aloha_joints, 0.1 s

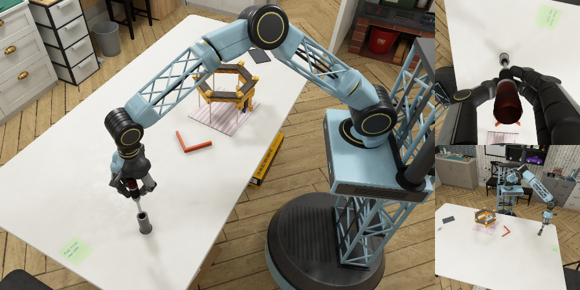R joints -4 49 34 76 -31 61 59, 811 318 241, 6 0 -100, 96 -28 6, 12, tips 0 -23 174, 30 12 175, 0 13 177, -30 95 176. Torso joints 505. Base. Camera 464 934 1154, 9 -67 -73, -99 -13 0
[-0.068, 0.853, 0.593, 1.320, -0.534, 1.073, 1.022, 0.08, 0.000, -0.023, 0.174, 0.030, 0.012, 0.175, 0.000, 0.013, 0.177, -0.030, 0.095, 0.176, 0.505, 0.000, 0.000, 0.000]

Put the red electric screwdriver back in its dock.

[-0.073, 0.867, 0.582, 1.330, -0.539, 1.047, 1.028, 0.00, 0.000, -0.004, 0.167, 0.030, -0.004, 0.168, 0.000, -0.003, 0.170, -0.030, 0.095, 0.176, 0.505, 0.000, 0.000, 0.000]
